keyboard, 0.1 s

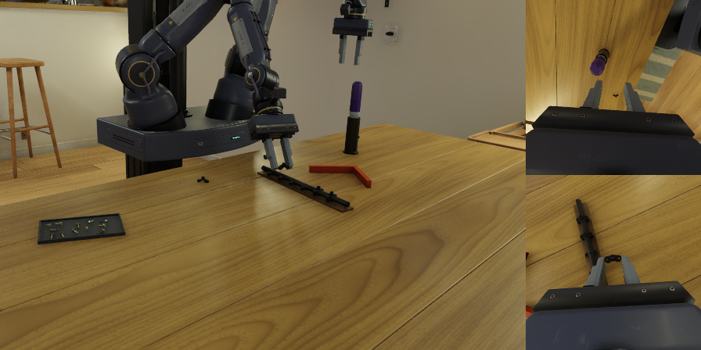R 60 333 1148, 25 80 -54, -91 0 -42, 29. L 269 116 1567, -1 100 0, -84 -1 55, 38. Base. Camera 397, 1 30 95, 100 -5 0

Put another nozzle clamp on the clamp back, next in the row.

R> d9 f4 w4 k3 q2 l1 x4
